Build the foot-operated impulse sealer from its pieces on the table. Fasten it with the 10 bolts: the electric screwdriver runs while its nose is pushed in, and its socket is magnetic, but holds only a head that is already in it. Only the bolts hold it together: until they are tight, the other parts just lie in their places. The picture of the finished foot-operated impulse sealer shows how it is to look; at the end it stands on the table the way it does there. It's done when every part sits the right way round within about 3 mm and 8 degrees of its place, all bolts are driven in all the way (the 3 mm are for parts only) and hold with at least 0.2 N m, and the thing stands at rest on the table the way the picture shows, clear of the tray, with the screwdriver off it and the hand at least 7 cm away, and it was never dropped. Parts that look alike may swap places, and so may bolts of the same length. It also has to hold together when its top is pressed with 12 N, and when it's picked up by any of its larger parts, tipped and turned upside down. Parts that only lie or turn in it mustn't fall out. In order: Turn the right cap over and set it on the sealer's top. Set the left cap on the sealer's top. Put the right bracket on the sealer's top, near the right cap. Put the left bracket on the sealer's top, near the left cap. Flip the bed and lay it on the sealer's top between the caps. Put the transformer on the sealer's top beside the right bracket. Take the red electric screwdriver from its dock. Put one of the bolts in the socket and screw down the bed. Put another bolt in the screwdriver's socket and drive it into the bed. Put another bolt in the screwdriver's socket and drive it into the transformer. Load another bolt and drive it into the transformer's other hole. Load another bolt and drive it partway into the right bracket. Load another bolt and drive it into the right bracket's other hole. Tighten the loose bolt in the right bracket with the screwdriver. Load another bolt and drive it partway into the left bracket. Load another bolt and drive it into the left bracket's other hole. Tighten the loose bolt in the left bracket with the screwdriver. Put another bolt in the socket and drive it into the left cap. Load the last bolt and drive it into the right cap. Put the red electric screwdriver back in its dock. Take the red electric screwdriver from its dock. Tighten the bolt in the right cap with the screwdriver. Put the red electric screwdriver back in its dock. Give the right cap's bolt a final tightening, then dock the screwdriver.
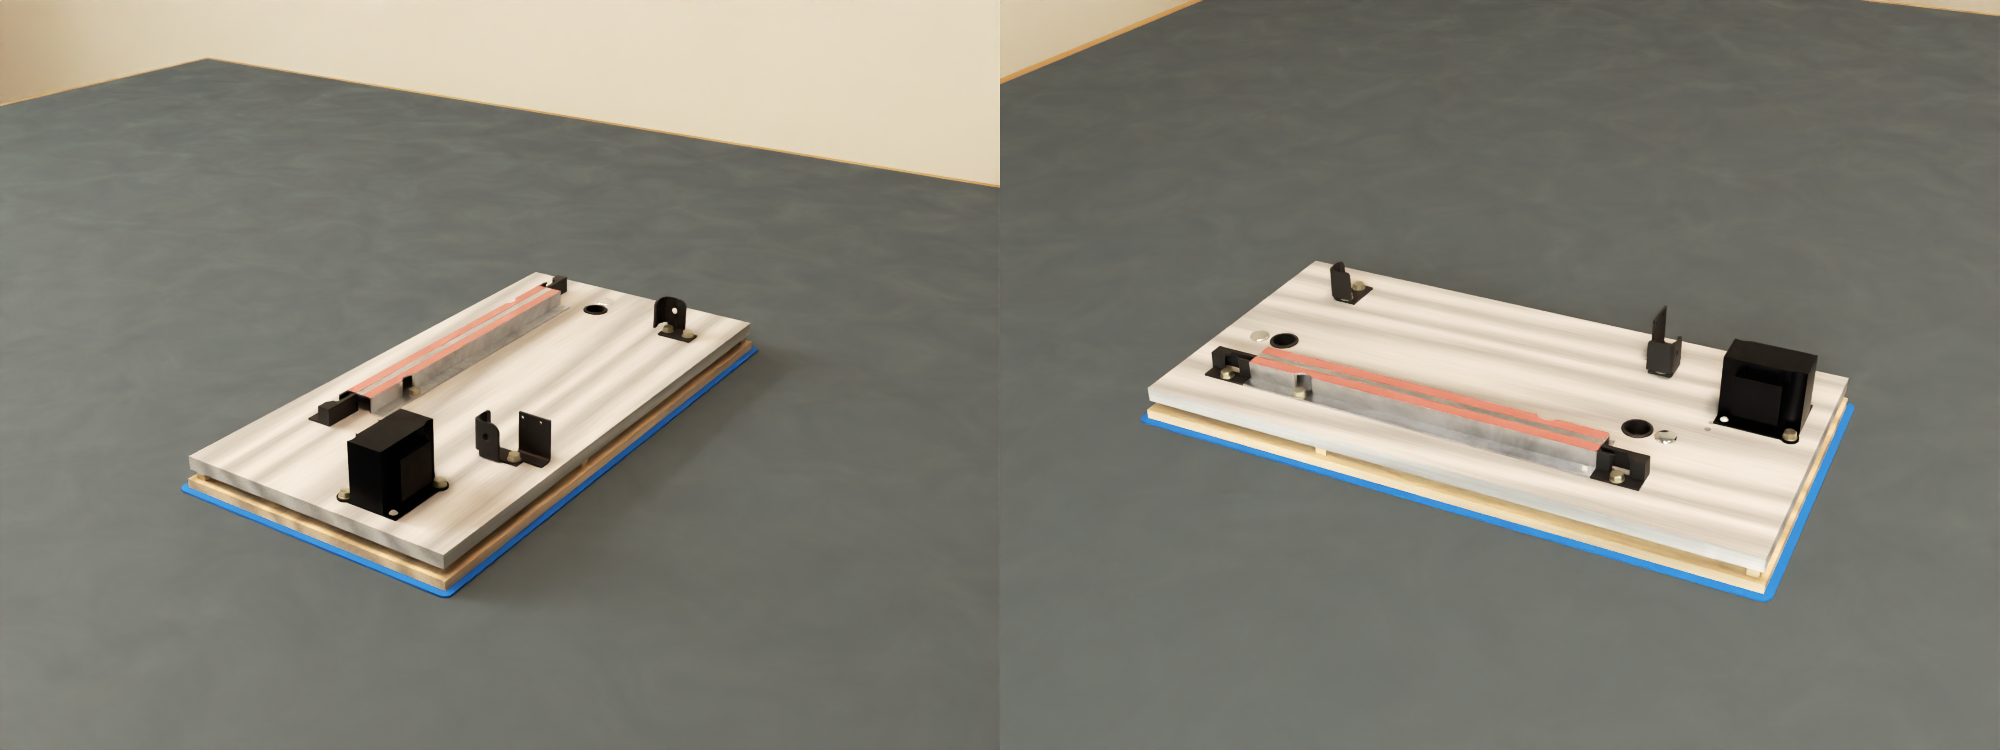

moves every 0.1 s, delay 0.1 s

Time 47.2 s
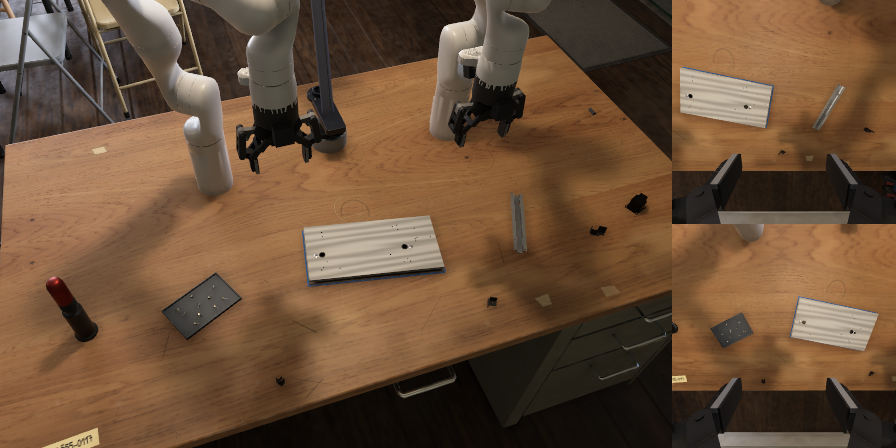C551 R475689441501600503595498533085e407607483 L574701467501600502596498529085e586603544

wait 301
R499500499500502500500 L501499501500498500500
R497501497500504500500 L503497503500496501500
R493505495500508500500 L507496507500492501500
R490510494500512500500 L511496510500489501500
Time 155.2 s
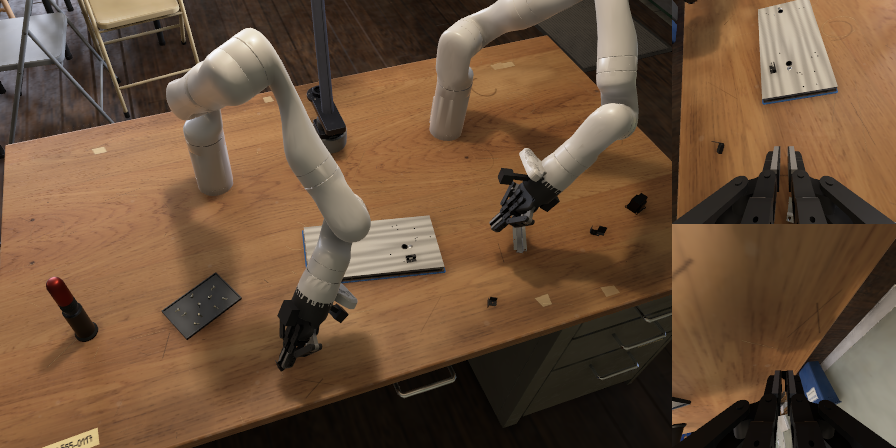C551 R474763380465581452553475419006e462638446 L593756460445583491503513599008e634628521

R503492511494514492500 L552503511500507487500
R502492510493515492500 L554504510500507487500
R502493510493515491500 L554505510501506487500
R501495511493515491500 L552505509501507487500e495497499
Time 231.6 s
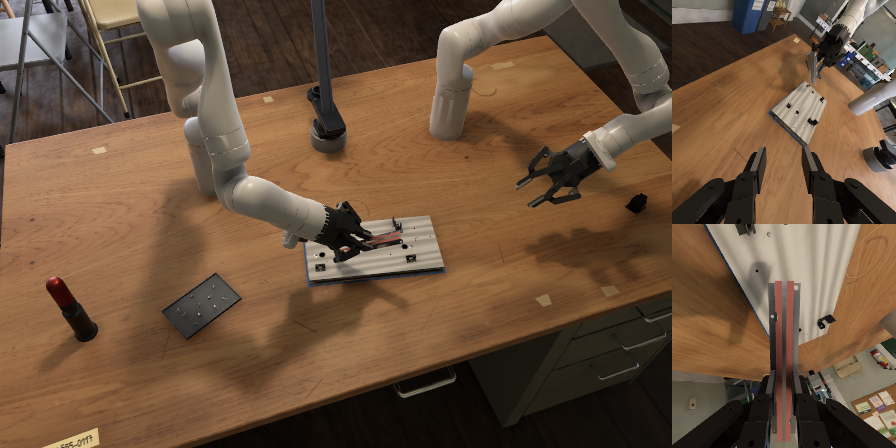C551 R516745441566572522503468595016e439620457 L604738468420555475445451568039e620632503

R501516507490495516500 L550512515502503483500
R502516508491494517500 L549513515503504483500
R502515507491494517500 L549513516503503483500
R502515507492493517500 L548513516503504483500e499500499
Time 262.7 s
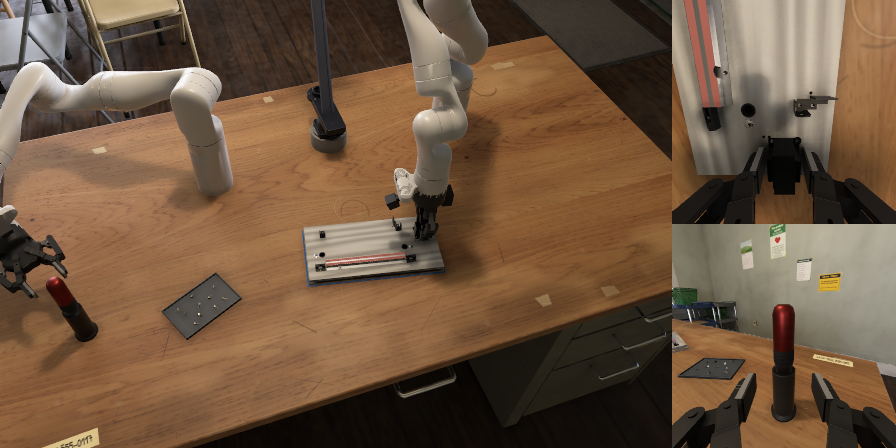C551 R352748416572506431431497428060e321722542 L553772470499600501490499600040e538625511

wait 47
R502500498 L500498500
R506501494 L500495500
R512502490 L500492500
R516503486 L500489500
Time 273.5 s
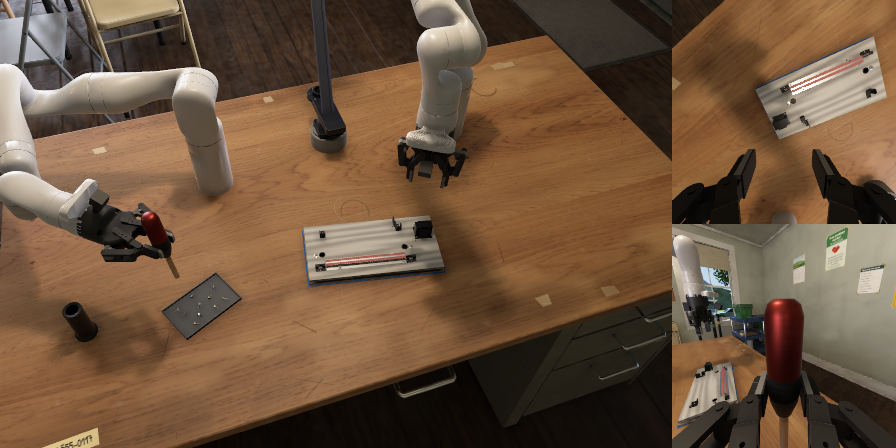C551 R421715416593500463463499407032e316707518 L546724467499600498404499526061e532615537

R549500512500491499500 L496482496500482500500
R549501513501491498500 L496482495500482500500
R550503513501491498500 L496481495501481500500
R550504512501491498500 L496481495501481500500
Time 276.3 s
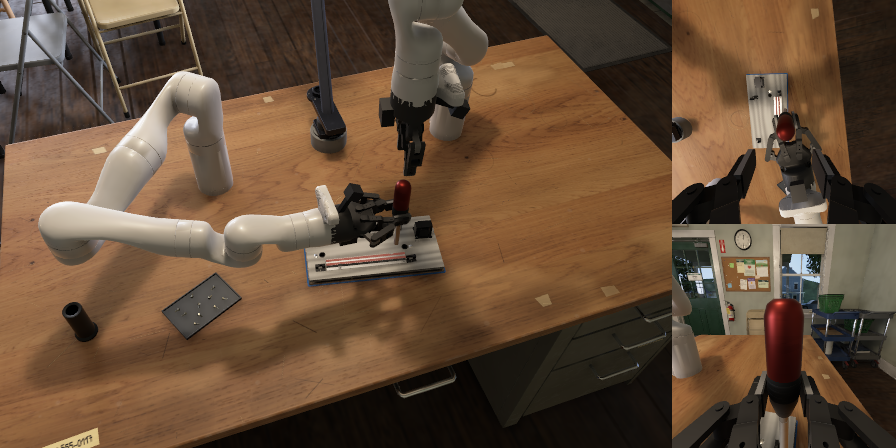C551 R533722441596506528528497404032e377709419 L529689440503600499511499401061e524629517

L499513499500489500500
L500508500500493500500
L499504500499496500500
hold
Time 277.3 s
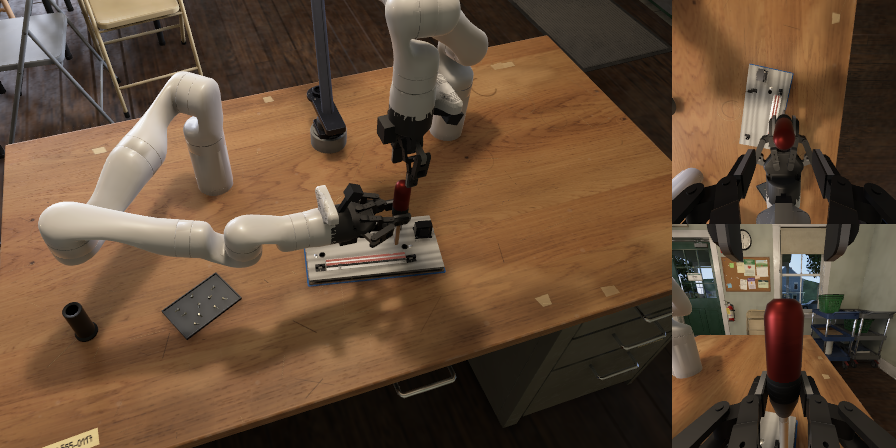C551 R533722441596506528528497404032e377709419 L529695439503600499530498405061e521631518

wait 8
L500502500
L500505500
L500510500
L501516500
L502522500
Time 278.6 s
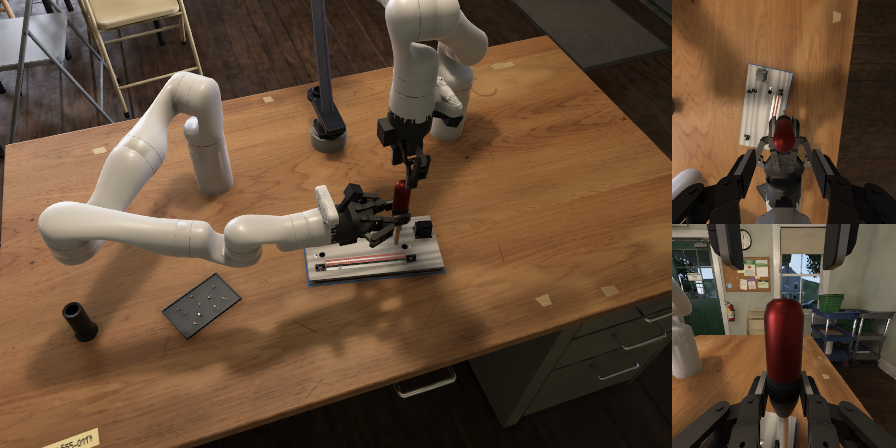C551 R533722441596506528528497404032e377709419 L529698439503600499530498405061e520632518

L501526499e490508500
L500527500
L500526501500500500500
L500522500
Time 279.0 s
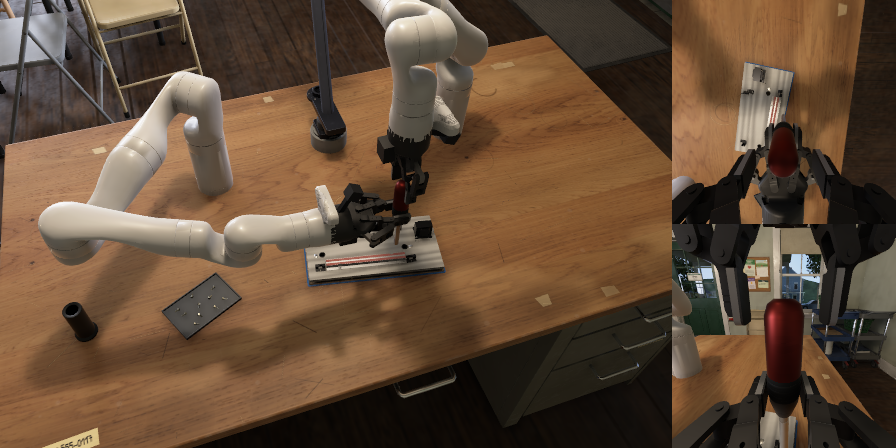C551 R533722441596506528528497404032e377709419 L530708439503600499530498405061e516635518

L500518500
L500511500
L500505500
L500502500
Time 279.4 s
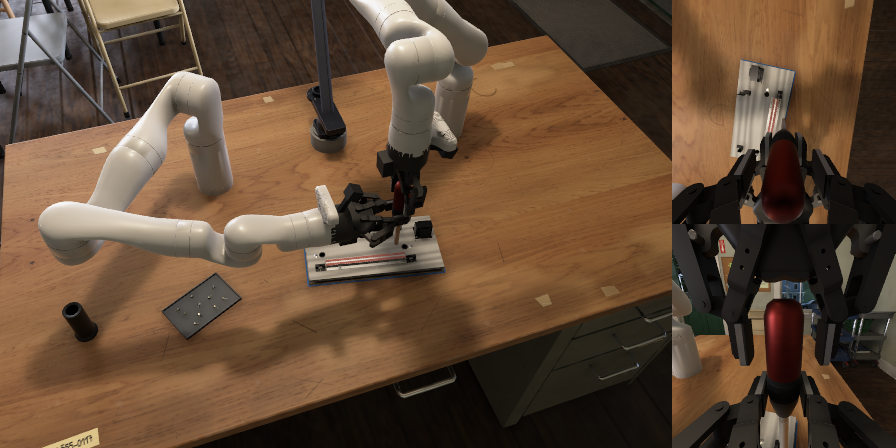C551 R533722441596506528528497404032e377709419 L530716439503600499530499404061e514636518

hold
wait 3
L500499500500500500460
L500499500500500500460
L500500500500500500460
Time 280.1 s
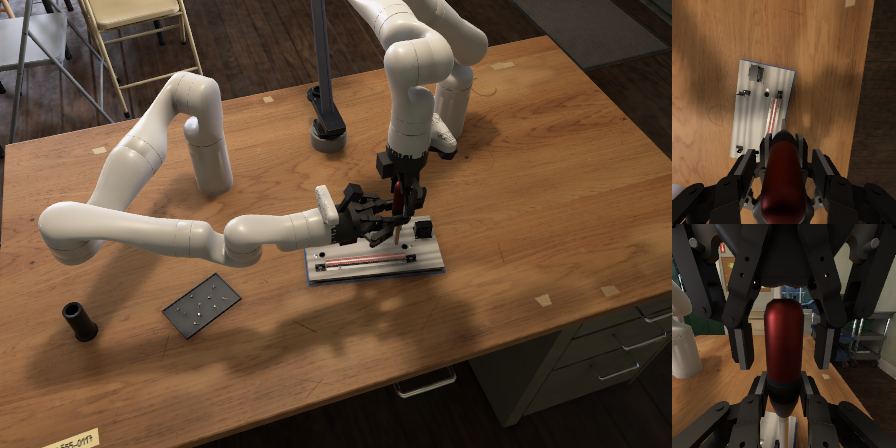C551 R533722441596506528528497404032e377709419 L530717439503600499530498404061e514637518

L500500500500500500460
L500500500500500500462
hold
hold
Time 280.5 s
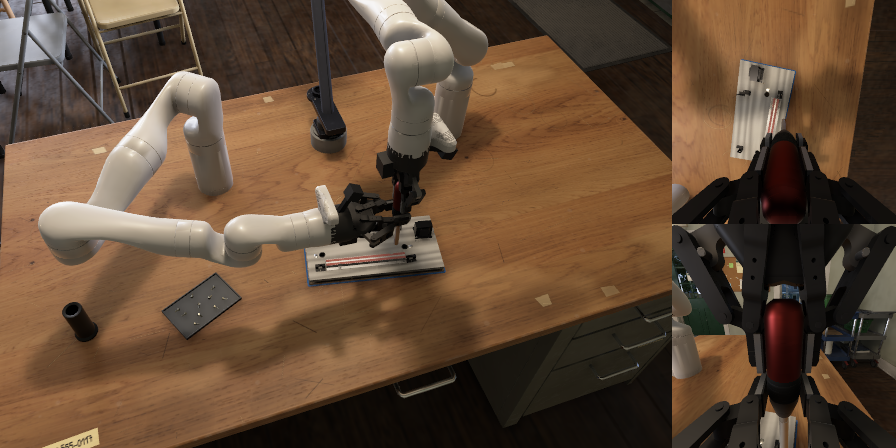C551 R533722441596506528528497404032e377709419 L530716439503600499530498404033e514636518

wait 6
R500500501500500500528
hold
hold
R500500500
hold
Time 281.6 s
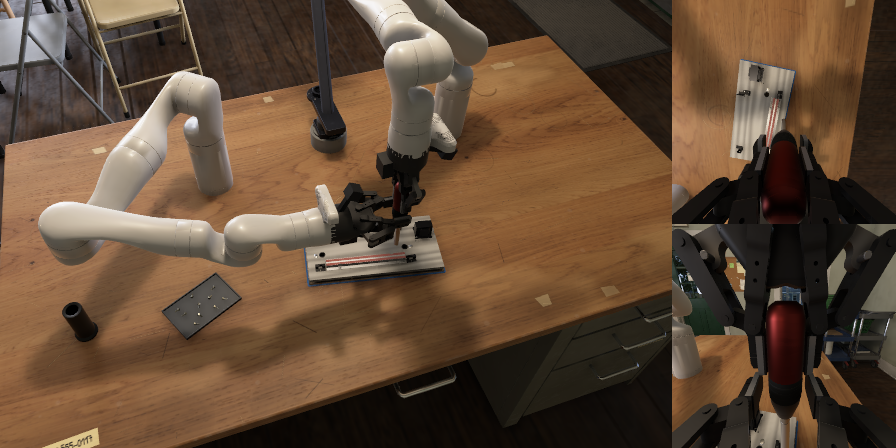C551 R533722442596506528528497404058e377709419 L530717439503600499530498404033e514637518

hold
hold
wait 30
R496500499
R491500497
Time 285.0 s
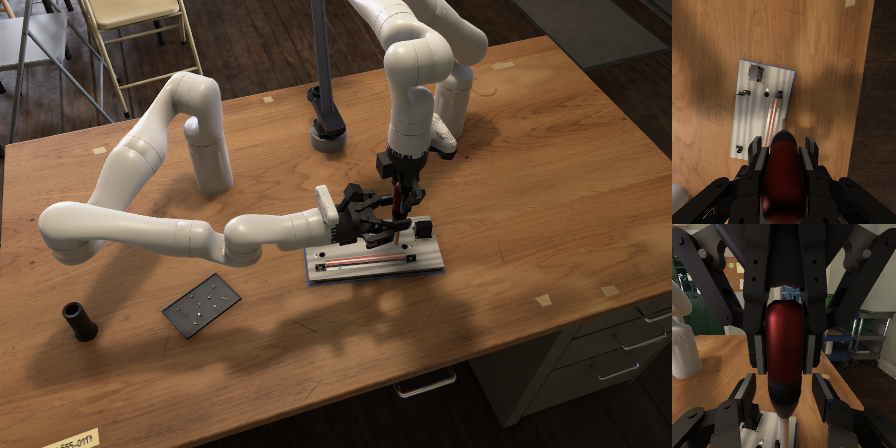C551 R533722441596506528528497404060e377709419 L530717439503600499530498404033e514637518

R483499494
R476498493
R470497490499500502500
R467498487498499503500
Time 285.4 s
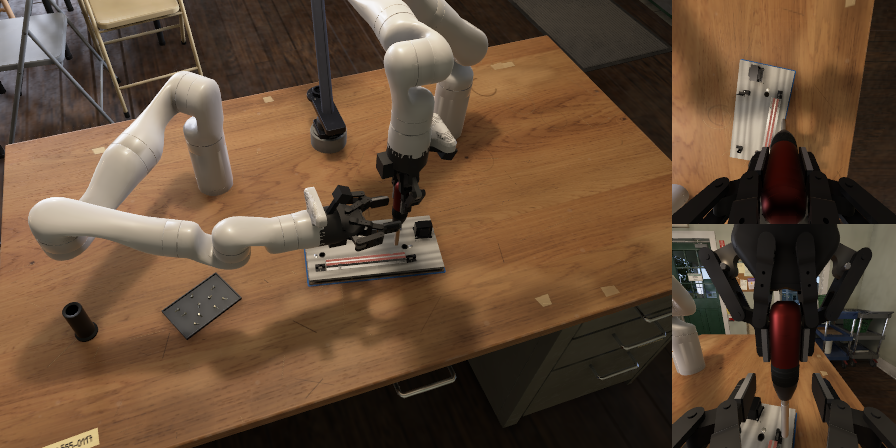C551 R526722439596506528528497404060e370709422 L530717439503600499530498404033e514637518

R463501485496499506500
R461504485495499509500
R461506486493499512500e481448520
R463510487491499514493
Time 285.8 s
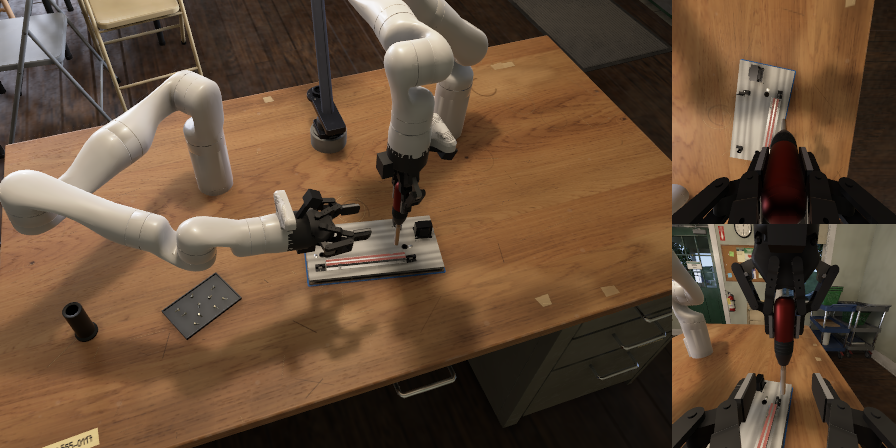C551 R510722434595515528529495404060e359697430 L530717439503600499530498404033e514637518

R463512490490498515500
R463515493491498516460
R462516494491498517460
R462516496490497517475
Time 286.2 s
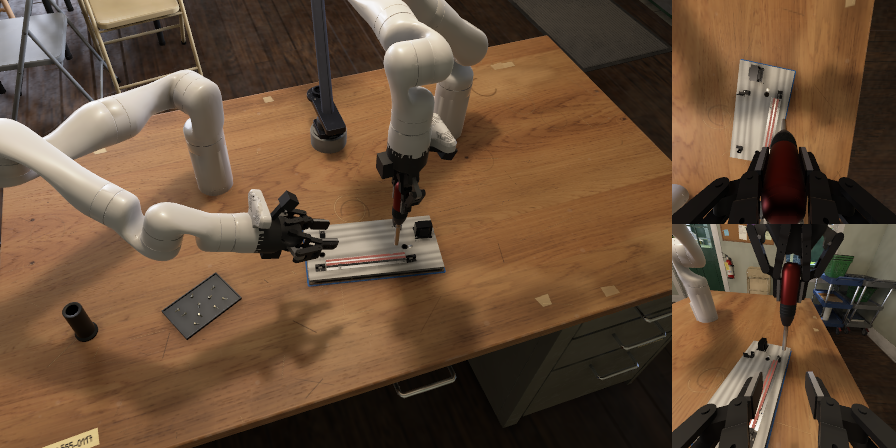C551 R494727430589538526532489406036e354675440 L530717439503600499530498404033e514637518

R463517497490497517500
R463517498491497517500
R463518498491497516500
R464519498491497516500
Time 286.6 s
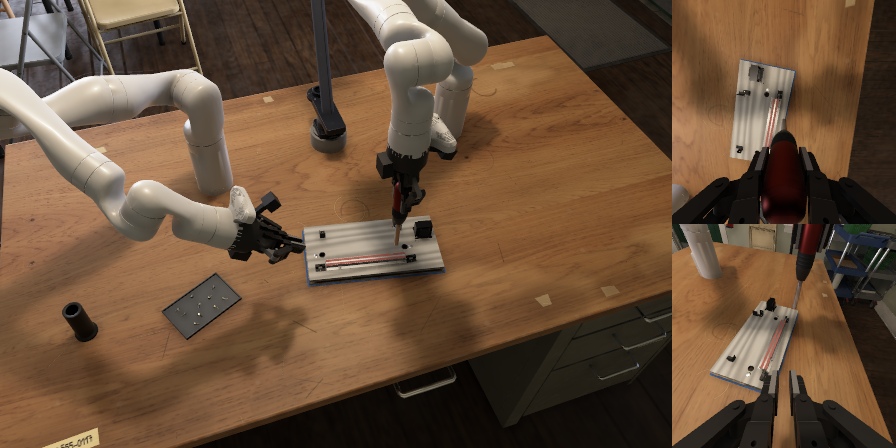C551 R478734429576562522538486409012e355656449 L530717439503600499530498404033e514637518

R464520501492496517500
R464519501492496517500
R463520501492496517500
R464520502492496517500
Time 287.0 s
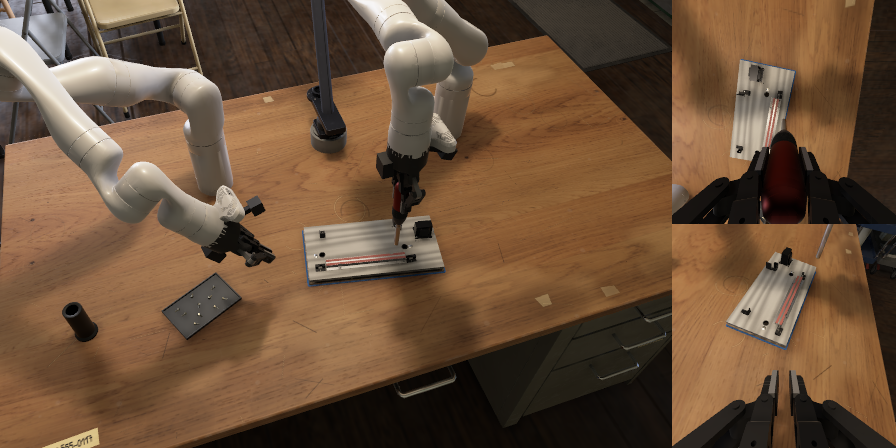C551 R462743429558580517546485413012e360642457 L530717439503600499530498404033e514637518

R466521502492496517500
R467522503492496517500
R468524504493496517500
R470524503493496517500
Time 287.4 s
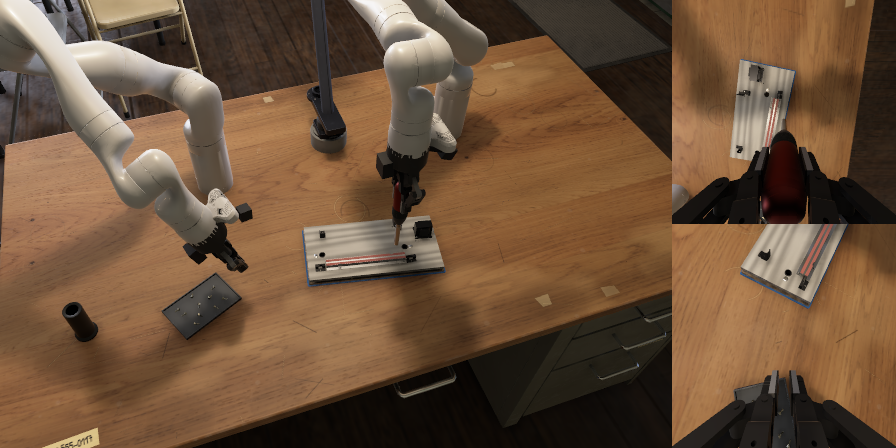C551 R447752430536593510555488417012e369631462 L530717439503600499530498404033e514637518

R473523503494496516500
R477522502494497514500
R483519502495497511500
R489515502497498509500
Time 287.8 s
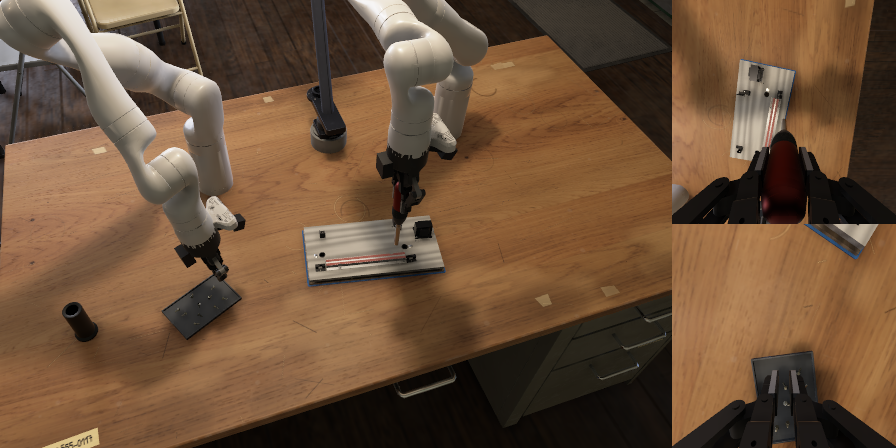C551 R435763431514599503561494421012e383625460 L530717439503600499530498404033e514637518

R493510501498499506500
R496507501498499504500
hold
R500501501
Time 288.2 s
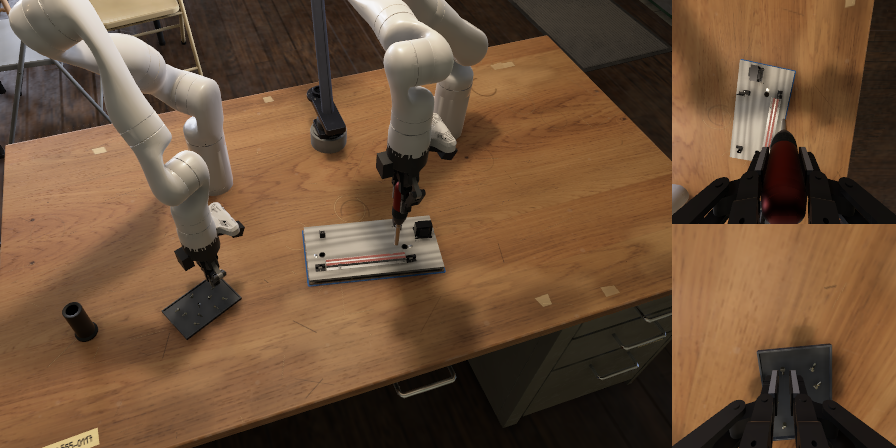C551 R431768432504600500564497423012e391623457 L530717439503600499530498404033e514637518

hold
hold
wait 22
R500502500500498500500
R500504501500496500500
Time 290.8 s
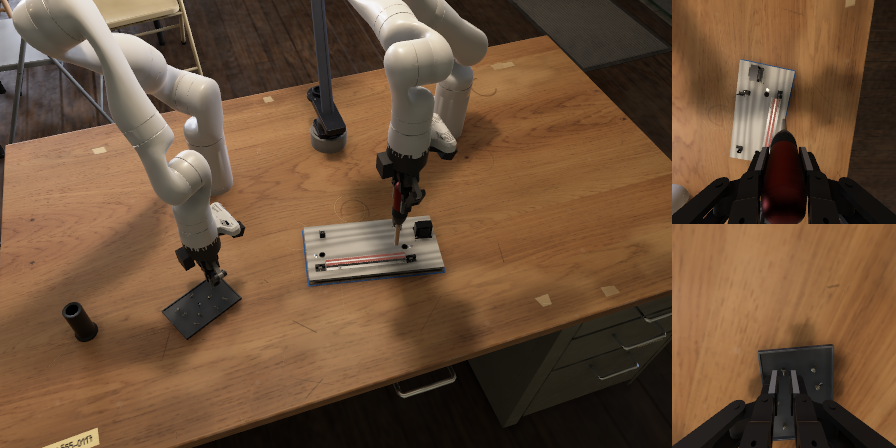C551 R431768432504600500564497423012e392623457 L530717439503600499530498404033e514637518

R500507502500495500500
R500508501500496500500
R501509500500496500500
R501508500500497500500
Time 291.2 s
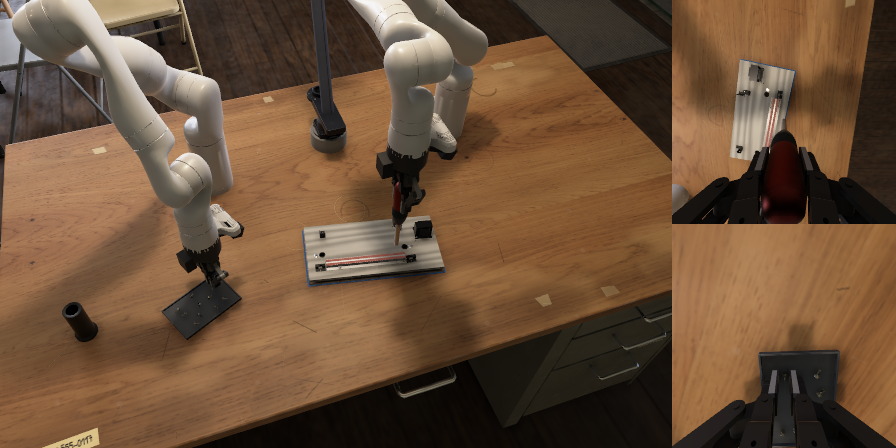C551 R431771433504600500569498427012e392625454 L530717439503600499530498404033e514637518

R500506500
hold
R500501500
hold
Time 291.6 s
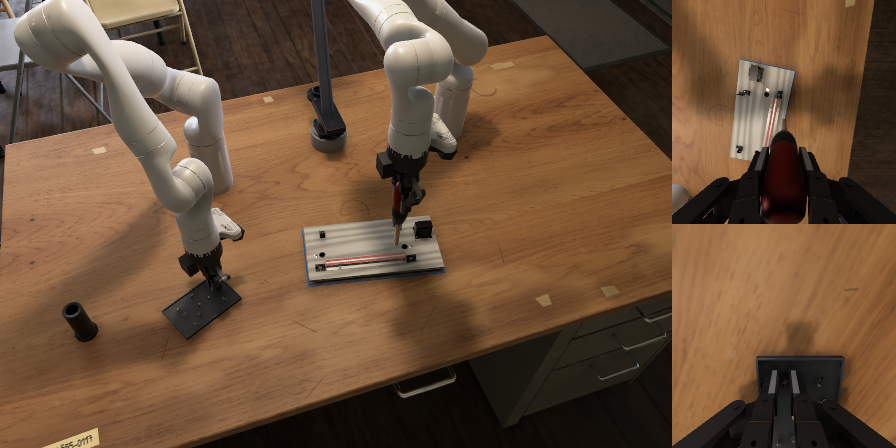C551 R431774433504600500570498429012e392626452 L530717439503600499530498404033e514637518

hold
R500500500500500500488
hold
hold
hold
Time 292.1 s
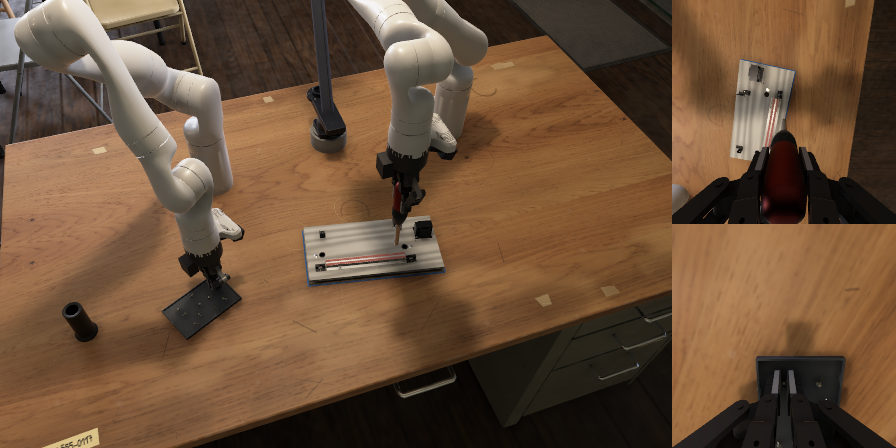C551 R431774433504600500570498429006e393626452 L530717439503600499530498404033e514637518

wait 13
R500499501
hold
R500499502
R500500503
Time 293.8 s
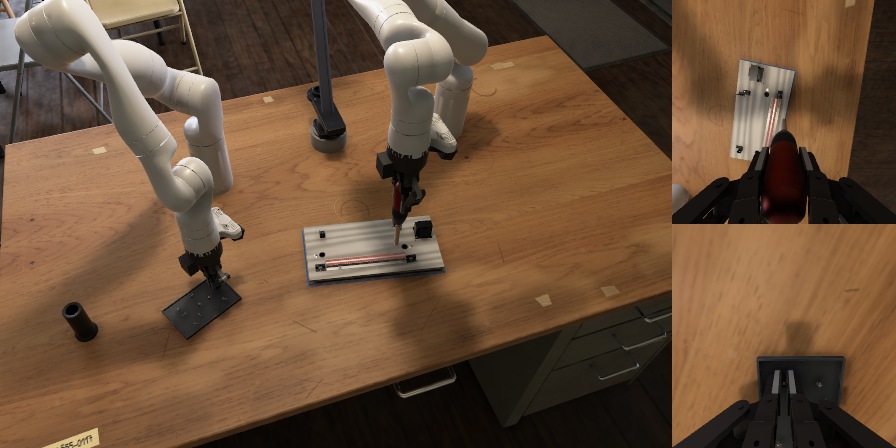C551 R431774433504600500570498429006e393626452 L530717439503600499530498404033e514637518

hold
R499501501
R499501501500500500514
R500501501500500500505
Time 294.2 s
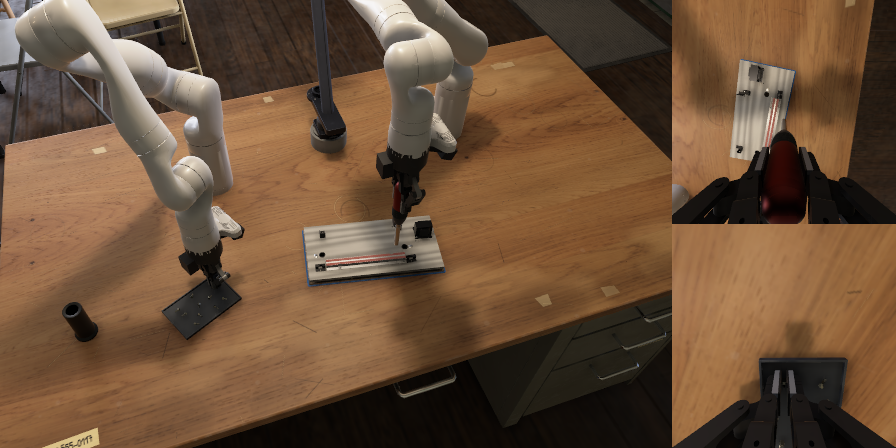C551 R431774434504600500570498429006e393626452 L530717439503600499530498404033e514637518

hold
hold
hold
hold
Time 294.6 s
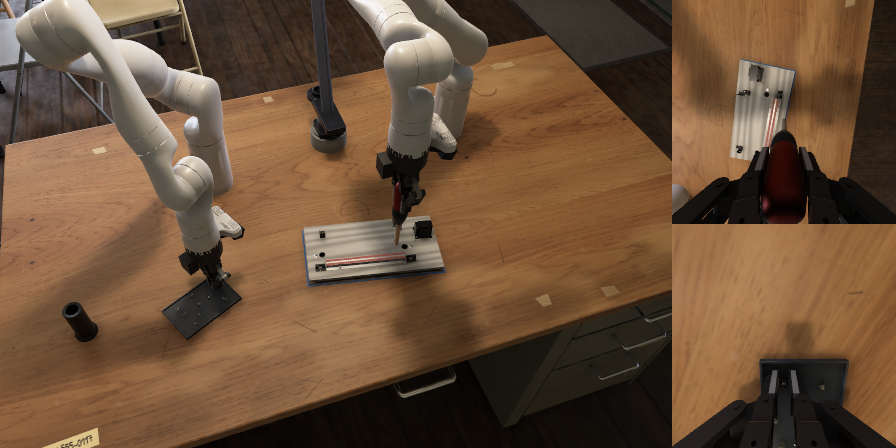C551 R431774434504600500570498429011e393626452 L530717439503600499530498404033e514637518

hold
R500499500
R499497500
R498494499
R497493497500500500503
R496494495500500500503
